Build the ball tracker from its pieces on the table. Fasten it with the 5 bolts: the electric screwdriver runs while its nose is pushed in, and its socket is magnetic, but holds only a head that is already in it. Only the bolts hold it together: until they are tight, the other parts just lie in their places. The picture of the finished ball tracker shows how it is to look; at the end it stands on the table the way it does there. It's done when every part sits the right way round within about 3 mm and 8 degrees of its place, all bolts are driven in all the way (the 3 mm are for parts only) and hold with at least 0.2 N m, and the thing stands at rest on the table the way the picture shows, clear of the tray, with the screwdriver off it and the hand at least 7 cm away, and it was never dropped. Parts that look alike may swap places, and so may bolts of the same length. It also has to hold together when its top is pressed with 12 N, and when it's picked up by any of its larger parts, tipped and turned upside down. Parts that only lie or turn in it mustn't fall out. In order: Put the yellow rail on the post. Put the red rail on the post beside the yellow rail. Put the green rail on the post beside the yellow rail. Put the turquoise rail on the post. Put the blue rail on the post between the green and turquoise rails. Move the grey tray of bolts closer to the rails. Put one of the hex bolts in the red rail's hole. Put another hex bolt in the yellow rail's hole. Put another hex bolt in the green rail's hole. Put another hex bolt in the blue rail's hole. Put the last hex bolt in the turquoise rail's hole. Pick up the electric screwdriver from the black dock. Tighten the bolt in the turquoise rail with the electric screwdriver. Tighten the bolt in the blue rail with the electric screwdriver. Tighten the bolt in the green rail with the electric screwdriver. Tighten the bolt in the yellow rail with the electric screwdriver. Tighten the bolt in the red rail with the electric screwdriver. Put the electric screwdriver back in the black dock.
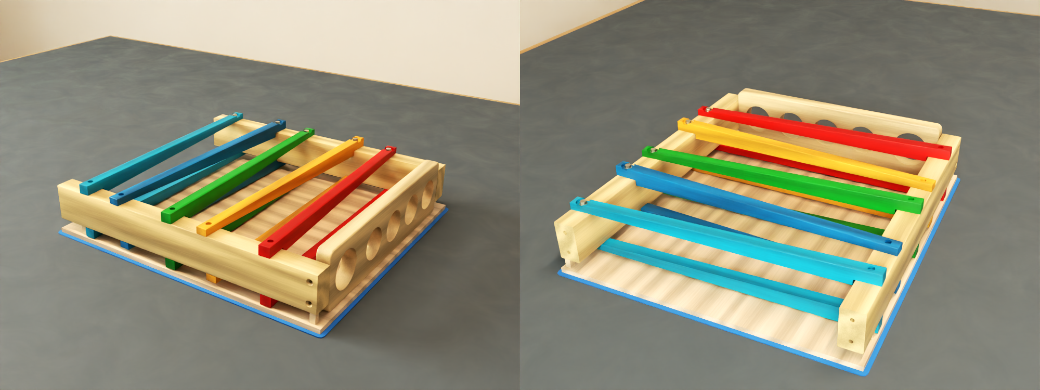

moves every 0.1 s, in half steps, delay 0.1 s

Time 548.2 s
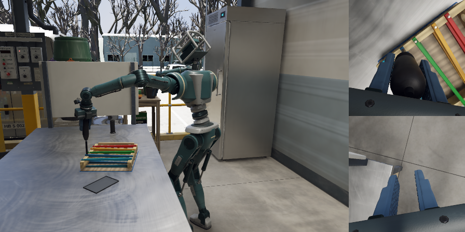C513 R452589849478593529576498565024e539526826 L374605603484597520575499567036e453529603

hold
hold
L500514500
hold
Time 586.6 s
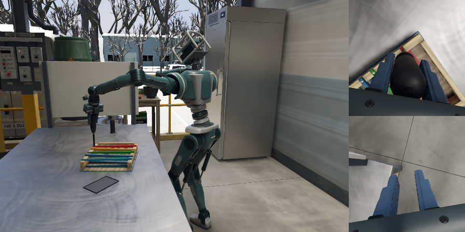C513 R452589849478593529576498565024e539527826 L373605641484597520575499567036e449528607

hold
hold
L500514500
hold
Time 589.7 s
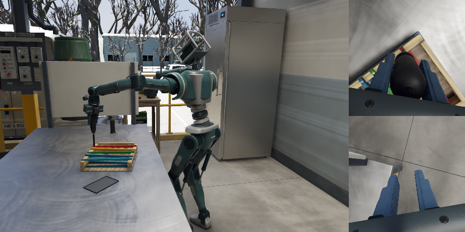C513 R452589849478593529576498565024e539527826 L373606641484597520575499567036e450535605

L500502500
L499488498
L501478506501498497500
L503472521504496498500
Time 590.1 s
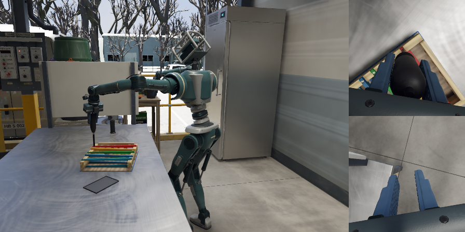C513 R452589849478593529576498565024e539526826 L373605641484597520575498566036e450536604

L506468546507494497500
L510480571511490495500
L511496592514488493500
L512502608514488493500
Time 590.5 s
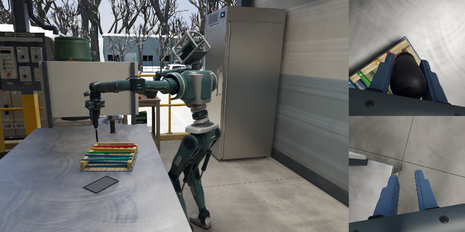C513 R452589849478593529576498565024e539526826 L374600652486596525570492571036e449539605

L511502615514490493500
L506500615513492494500
L499500614510494493500
L496502615507498492500
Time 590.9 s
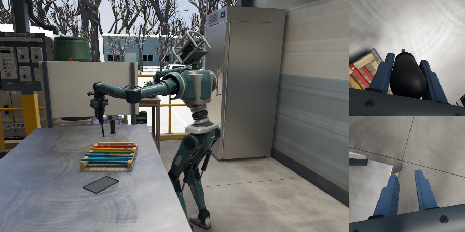C513 R452589849478593529576498565024e539526826 L376601675489594533565482574036e442554611

L494502616507500492500e451556583
L495504614506500495500
L494500607505500496500
L496494602503502496500
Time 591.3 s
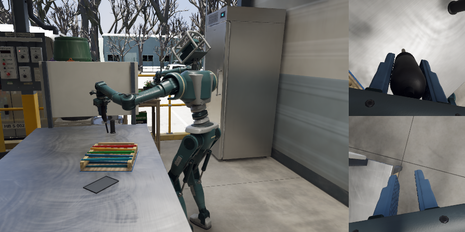C513 R452589849478593529576498565024e539527826 L374601699493593537563476573036e432567628

L493486601501504497500
L494480603499504498500
L494476607497506499500
L497476608496506502500
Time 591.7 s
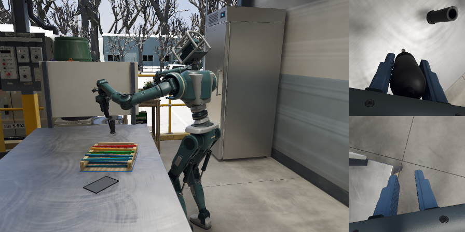C513 R452589849478593529576498565024e539527826 L372599721496593536564474572036e425570647

L498474607495506503500
L499474605493506503500
L500470602493508508500
L503464598488508512500
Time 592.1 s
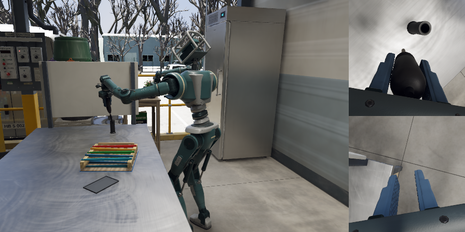C513 R452589849478593529576498565024e539527826 L372594743497595532568479570036e421564670

L504462591485508516500
L505466584485506516500
L502478568489506514500
L501492548492504511500
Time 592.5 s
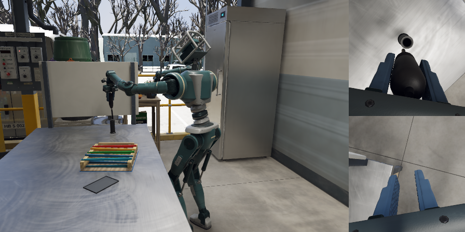C513 R452589849478593529576498565024e539527826 L372588761488597523573493568036e424554691

L500504527495502507500
L499510512
L498508501
hold
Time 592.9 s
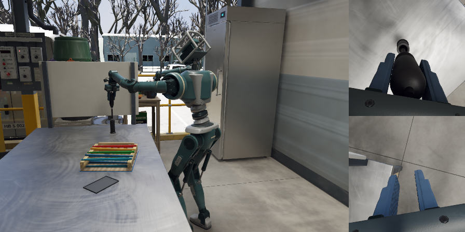C513 R452589849478593529576498565024e539527826 L372589766484597519575499567036e427550700

L502500499
hold
hold
hold
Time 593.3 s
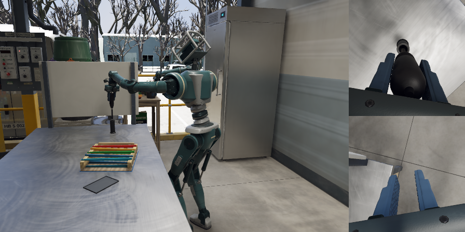C513 R452589849478593529576498565024e539527826 L372590766485597519575498567036e427551699

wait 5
L500498500
L499502498
L499510498
L497524499
L498536501
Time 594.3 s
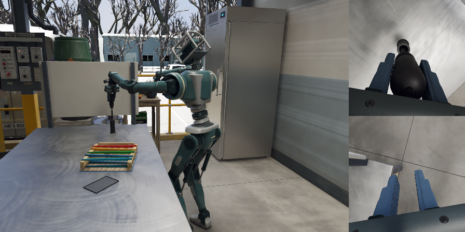C513 R452589849478593529576498565024e539527826 L372591766485597520575498567036e427552699

L498552501
L500564500
L500572500
L500570500
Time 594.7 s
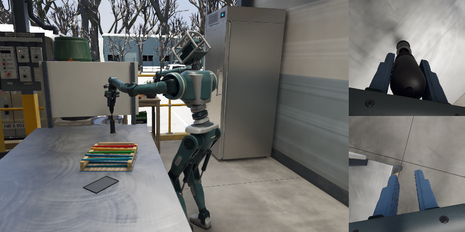C513 R452589849478593529576498565024e539527826 L371603766485597519575498567035e427557699

L502560499
L502546499
L499530498
L501518497
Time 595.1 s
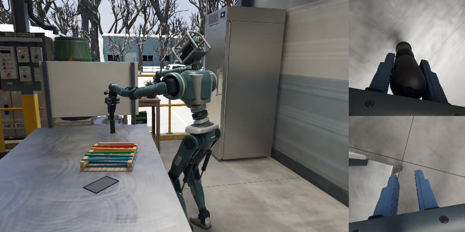C513 R452589849478593529576498565024e539527826 L371615766485597520575498567035e428563699

L502510499
L500506500
L499502498
hold
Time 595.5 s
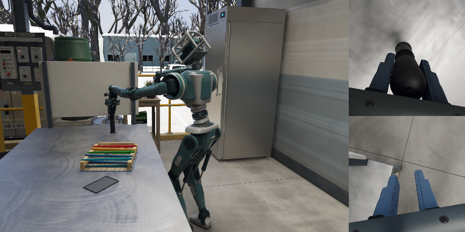C513 R452589849478593529576498565024e539527826 L372618766485597520575498567035e429564699

hold
hold
hold
L499500498498500501526
hold
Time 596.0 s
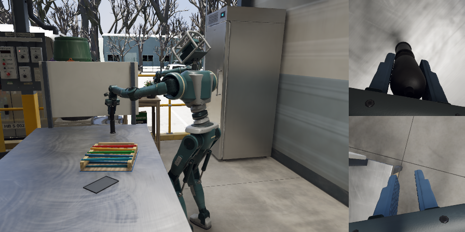C513 R452589849478593529576498565024e539527826 L372618766485597520575498567036e429564698

hold
L500502500500500500500
hold
hold
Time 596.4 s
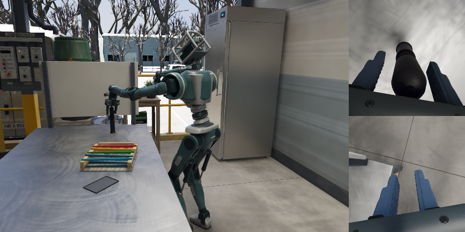C513 R452589849478593529576498565024e539527826 L371618766485597520575498567061e429564699

L502498499
L502490499
L505478496
L508460494
L511444490
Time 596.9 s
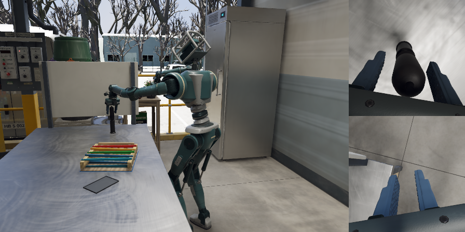C513 R452589849478593529576498565024e539527826 L372616766485597520575498567061e428564697

L511428490e488486479
L509422487
L511428486
L509440487
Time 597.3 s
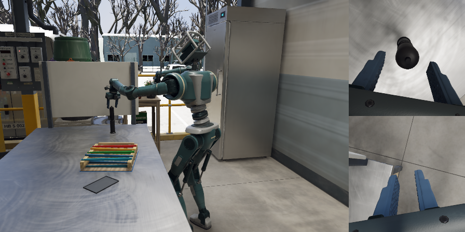C513 R452589849478593529576498565024e539527826 L374602763484597520575498567061e425561693

L507462492
L503476496
hold
hold
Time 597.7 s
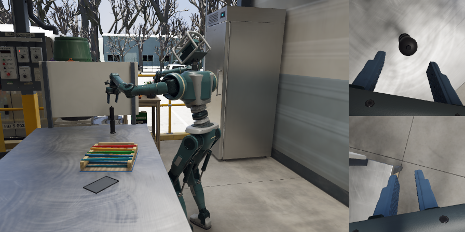C513 R452589849478593529576498565024e539527826 L376593761485597520574498567061e424558691

hold
L500500500
hold
hold
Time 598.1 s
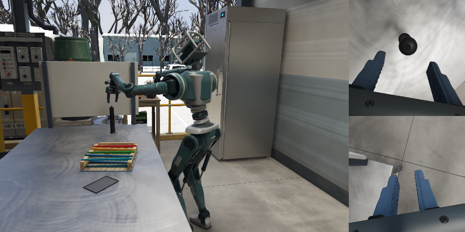C513 R452589849478593529576498565024e539527826 L376592761485597520575498567061e424557691

hold
hold
hold
hold
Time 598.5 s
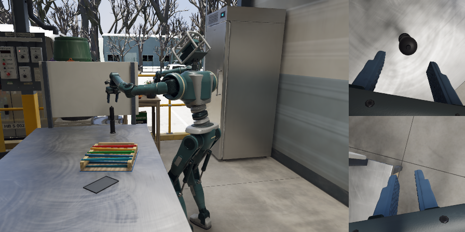C513 R452589849478593529576498565024e539527826 L376592761485597520575498567061e424557691

done
